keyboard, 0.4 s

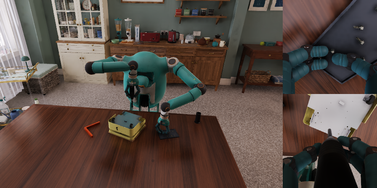R -62 646 1232, -3 100 1, -100 -3 1, 23, tips 0 -20 146, 12 20 146, -12 19 147. L 165 917 1130, -5 100 0, 79 4 -62, 6, tips 0 12 129, 12 -11 131, -12 -11 131. Base. Camera 922, 0 46 89, 100 -1 0

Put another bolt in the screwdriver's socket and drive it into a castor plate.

R> x15 L> f1 x6 thumb 0 -4 -1 index 0 5 0 middle 0 5 0
